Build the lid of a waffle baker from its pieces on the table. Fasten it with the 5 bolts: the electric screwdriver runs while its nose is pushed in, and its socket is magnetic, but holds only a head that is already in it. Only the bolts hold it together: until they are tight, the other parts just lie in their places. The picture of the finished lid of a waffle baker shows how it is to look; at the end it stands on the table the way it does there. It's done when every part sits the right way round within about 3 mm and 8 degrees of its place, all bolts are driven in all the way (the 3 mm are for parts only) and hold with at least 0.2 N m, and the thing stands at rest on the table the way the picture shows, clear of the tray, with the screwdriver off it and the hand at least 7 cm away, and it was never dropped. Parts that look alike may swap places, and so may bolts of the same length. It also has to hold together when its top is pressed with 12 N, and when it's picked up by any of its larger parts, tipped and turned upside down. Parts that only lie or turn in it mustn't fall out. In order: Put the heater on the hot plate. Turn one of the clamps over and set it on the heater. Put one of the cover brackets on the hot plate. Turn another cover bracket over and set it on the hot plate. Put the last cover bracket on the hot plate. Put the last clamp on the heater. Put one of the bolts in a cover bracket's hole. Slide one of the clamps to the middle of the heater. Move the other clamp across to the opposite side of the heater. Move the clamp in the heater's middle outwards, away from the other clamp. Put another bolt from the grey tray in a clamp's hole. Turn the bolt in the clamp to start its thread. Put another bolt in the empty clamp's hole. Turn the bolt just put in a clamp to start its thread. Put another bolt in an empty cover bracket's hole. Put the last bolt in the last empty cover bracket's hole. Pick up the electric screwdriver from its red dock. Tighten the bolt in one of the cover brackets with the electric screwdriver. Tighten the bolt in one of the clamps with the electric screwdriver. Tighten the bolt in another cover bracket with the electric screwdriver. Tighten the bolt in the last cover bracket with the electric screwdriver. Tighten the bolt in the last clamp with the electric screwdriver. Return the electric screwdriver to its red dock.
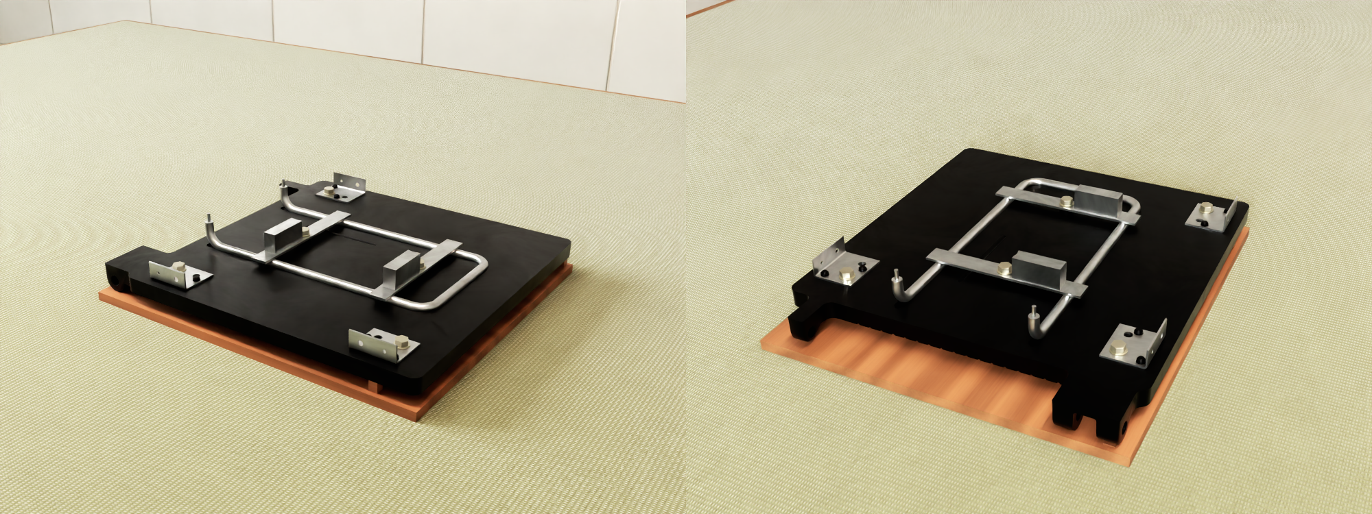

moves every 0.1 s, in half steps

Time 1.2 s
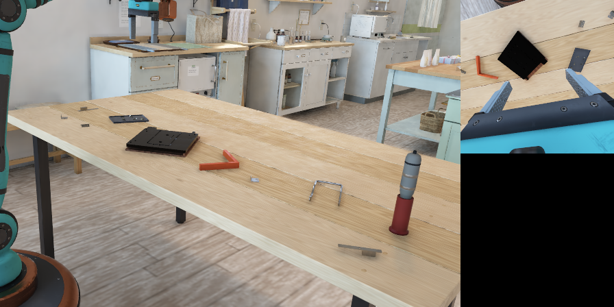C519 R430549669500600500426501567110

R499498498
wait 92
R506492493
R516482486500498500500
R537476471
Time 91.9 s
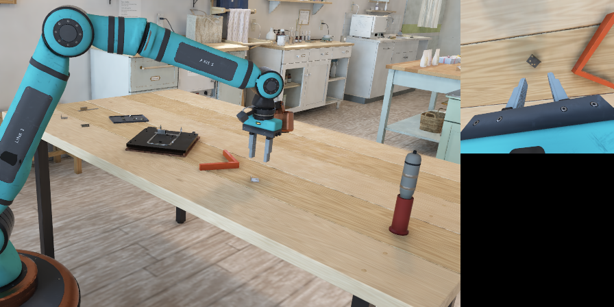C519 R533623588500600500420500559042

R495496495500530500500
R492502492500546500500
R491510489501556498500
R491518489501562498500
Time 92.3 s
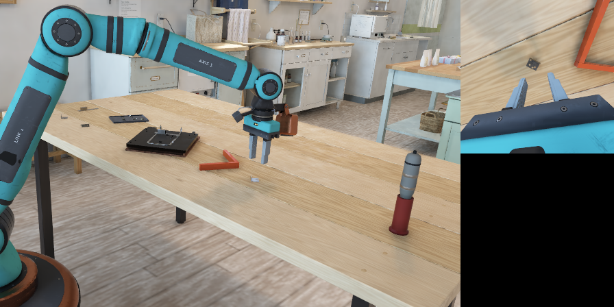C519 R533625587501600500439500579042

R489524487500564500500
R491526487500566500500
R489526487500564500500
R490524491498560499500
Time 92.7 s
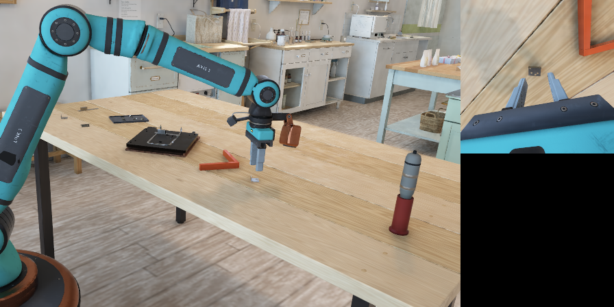C519 R531630584500600500475500597042

R491524493498554499500
R493522496500540500500
R493520496500526500500
R495510496500512500500
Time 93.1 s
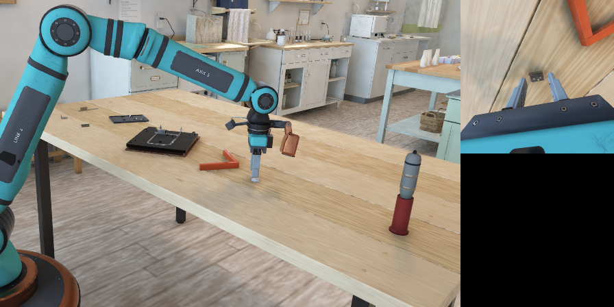C519 R530634583500600500498500600042

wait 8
R498498499
hold
hold
R496500501500500500503
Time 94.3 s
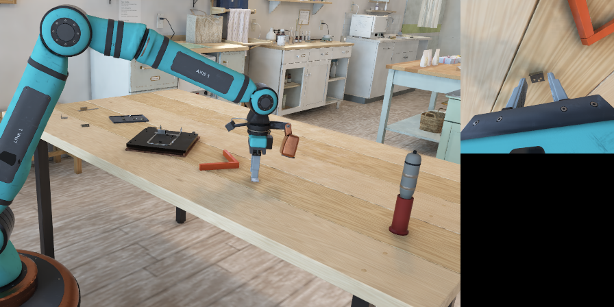C519 R531634583500600499499501600042

R496502501
R494506500500502500495
R492508500
R492510500
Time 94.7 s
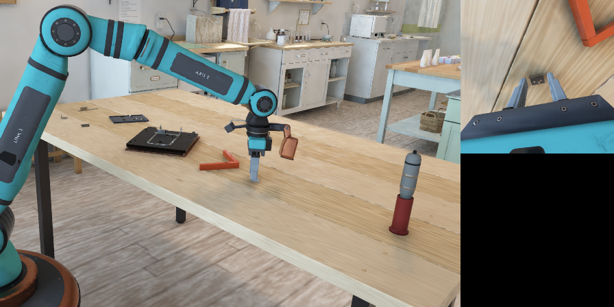C519 R530636583500600499500501600040

R492510500
R492508498
R494506498
R496504499
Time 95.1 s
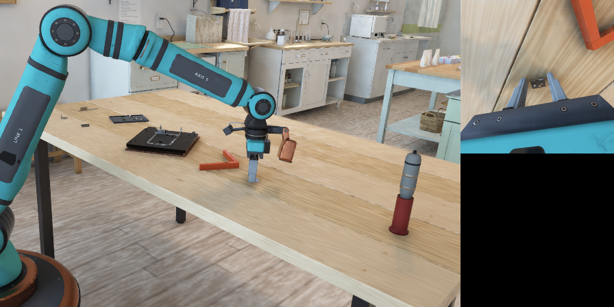C519 R529638583500600499500501600040

R498504499
R498504499
R498502499
R498504499
R498496499
hold
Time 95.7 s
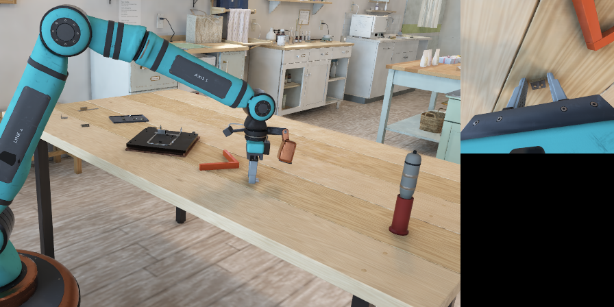C519 R529639583500600500500500600040

hold
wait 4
R498494499
R498494499501500498496
hold
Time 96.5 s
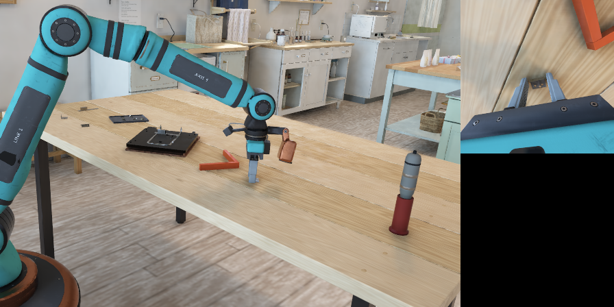C519 R529638583500600500500500600036

R498496499500500500496
hold
R498498499500500500467
hold
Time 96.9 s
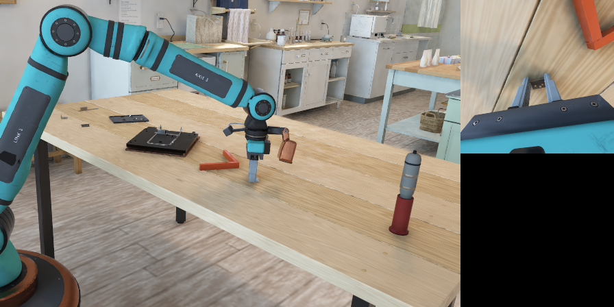C519 R529638583500600500500500600028

hold
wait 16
R498490501
R494474507500494500500
R487456515500484500500
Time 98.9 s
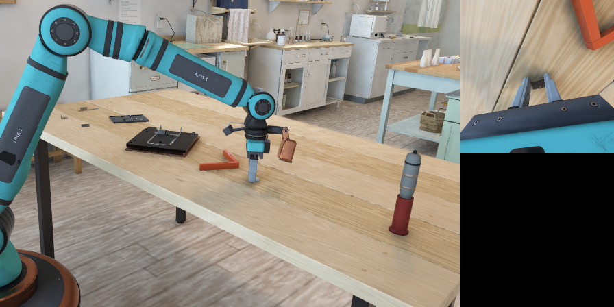C519 R529637583500600500499500600028

R477442531500468500500
R468438547500454500500
R462448562500442500500
R457464571500434500500
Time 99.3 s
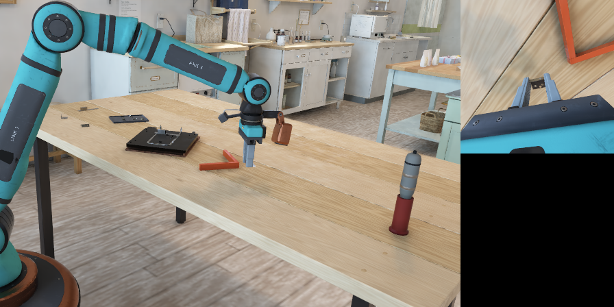C519 R524628591501600499475501597028

R456482573500430500500
R456490573502428501500
R455492570502430501500
R456492569502430501500
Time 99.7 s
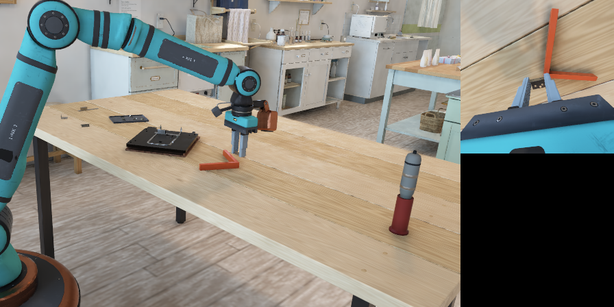C519 R517625603501600500436501577028

R455492570500430500500
R457492571500430500500
R457494571500430500500
R455494570502430501500
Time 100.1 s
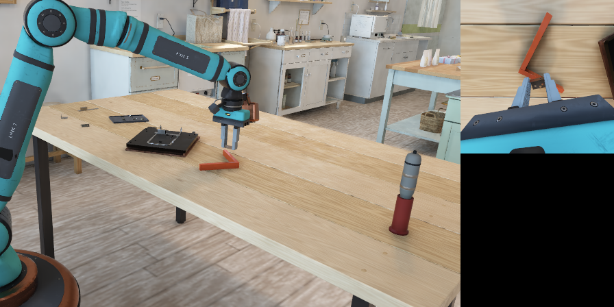C519 R510625616501600500410501543028

R455492572502430501500
R454492574501430502500
R454494574499430502500
R455494572500430500500
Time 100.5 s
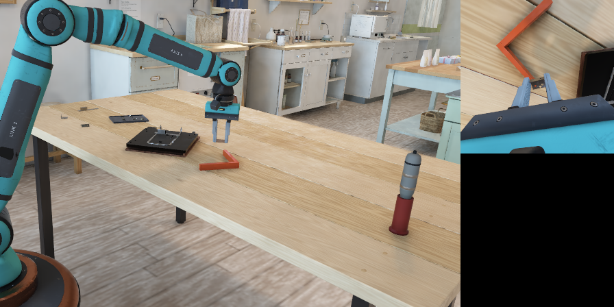C519 R502624629500600500400500501028

R455494572500428500500
R455492570502430501500
R457494571502430501500
R457494571502430501500
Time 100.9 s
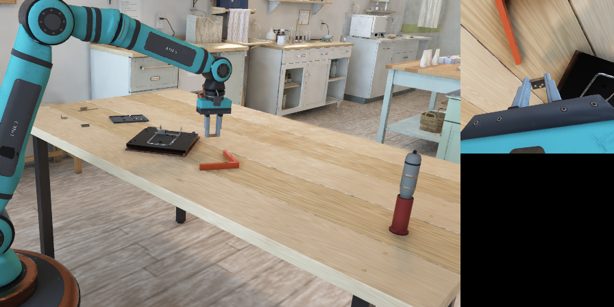C519 R495623641500600500409500458028

R457496571500430500500
R455496570500430500500
R455496570499430502500
R455496570499430502500
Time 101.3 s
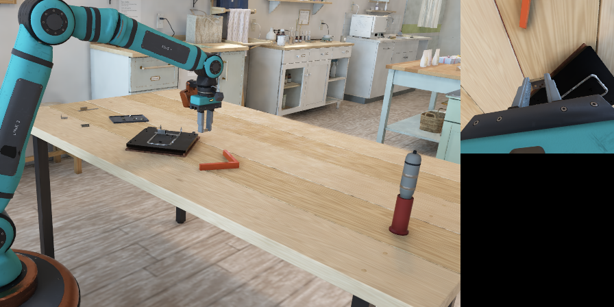C519 R487623654500600500435500424028

R455502570500430500500
R456512567500432500500
R463524556502442501500
R472532542502456501500
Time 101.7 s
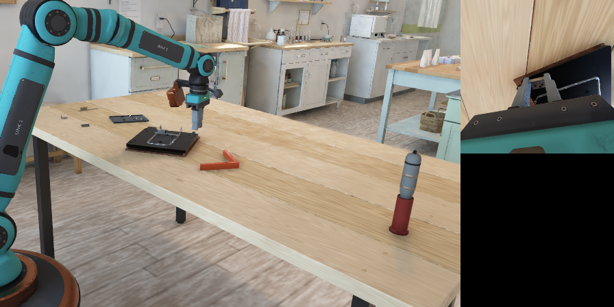C519 R480625666500600500471500404028

R485530525502472501500
R490522512500484500500
R495512505
hold
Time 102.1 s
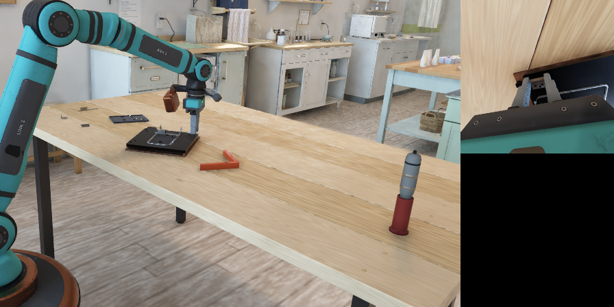C519 R478630669500600500484500401028

hold
hold
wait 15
R501500498
R503504497
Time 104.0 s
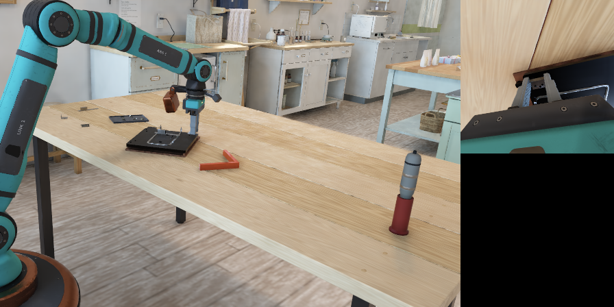C519 R478630669500600500484500401028

R503506497
R502506499
hold
R500502500
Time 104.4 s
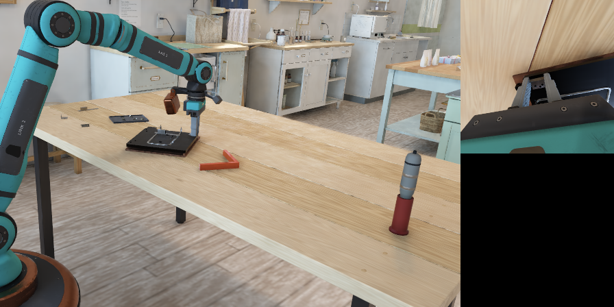C519 R479632669499600500484500401028

R500502500
R500504500
R501506498
R501508498
hold
R498498499
hold
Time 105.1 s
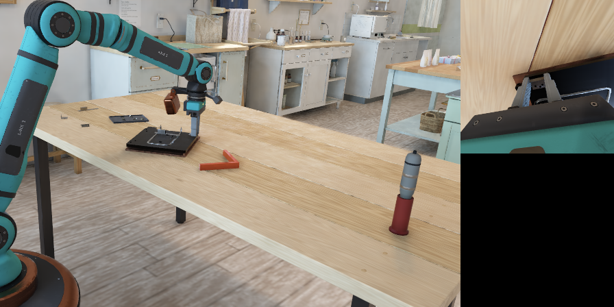C519 R479632669499600500484500401028

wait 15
R498500499
hold
R497500497
hold
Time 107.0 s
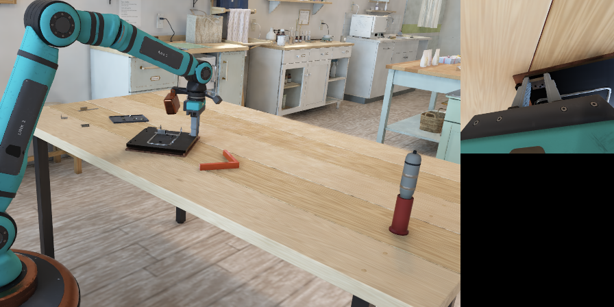C519 R479632669500600500484500401028

R499500498
hold
hold
R500498500
R499498502
hold
R500498500
R500500500
R500502500
hold
hold
R500504500
hold
hold
R498498499
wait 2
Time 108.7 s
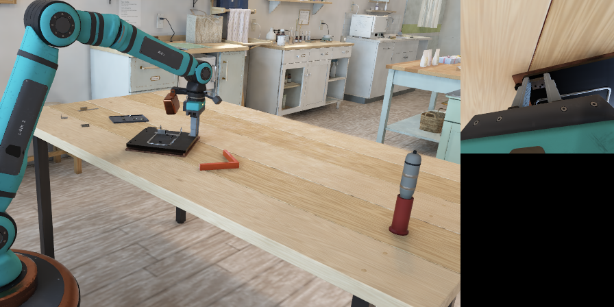C519 R479632669499600500484500401028

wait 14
R500498500
R500500500
R498500499
hold
R497500497
R499500498
R499498496
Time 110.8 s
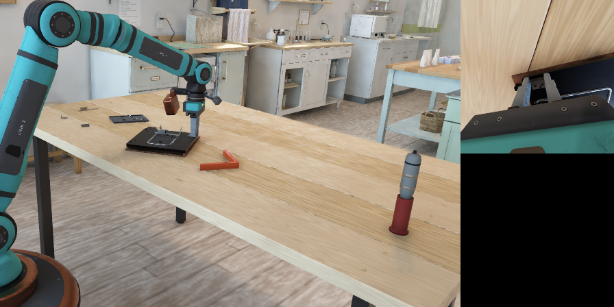C519 R479632669500600500484500401028

R501496496
R502496499
hold
R502496501
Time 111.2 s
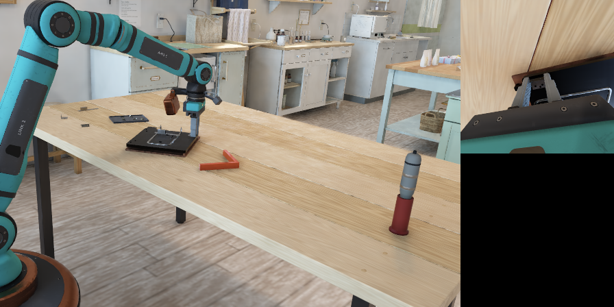C519 R479632669499600500484500401028

R501496502
hold
R499496502
R498498499500500500500
R500496500
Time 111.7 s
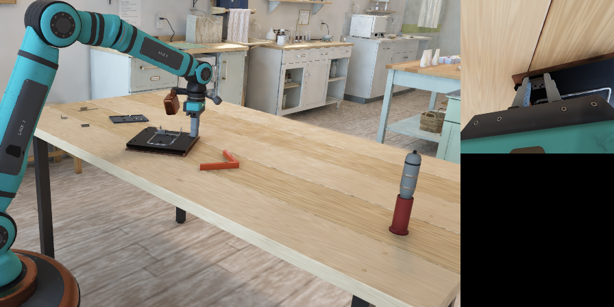C519 R479632669499600499484499401028

hold
hold
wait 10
R499498502
R499498502502500499500
